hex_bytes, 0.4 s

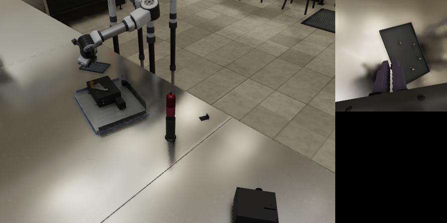R -428 794 1346, -21 82 53, 42 -41 81, 6. Base. Camera 856, 0 64 77, 100 0 0

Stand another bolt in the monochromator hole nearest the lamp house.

6B8789686A227081D5FFC800800800
